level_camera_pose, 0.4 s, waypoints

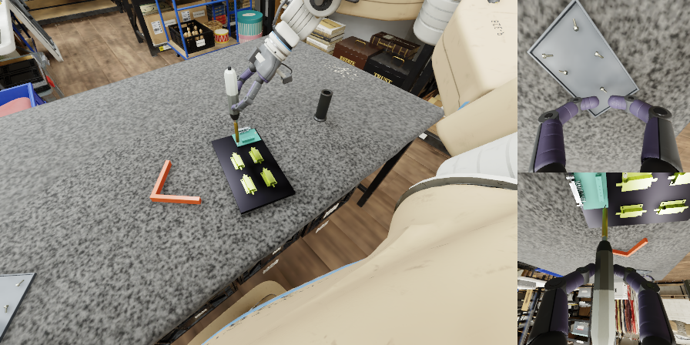R -61 330 486, -64 75 -17, 25 0 -97, 20, tips 0 -18 145, 0 19 146. L -526 487 -2, 0 100 1, 84 0 -54, 11, tips 0 14 130, 0 -14 131. Base. Head -37 52. Camera 511, 0 79 61, 100 0 0
R485582371436575483525500403020t500500500i500500500 L368622250500600501584500446011t500500500i500500500 B500500500 E500500

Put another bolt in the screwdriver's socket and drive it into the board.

R485584371436575483525500403005t500533482i500455471 L368622249500600501584500446012
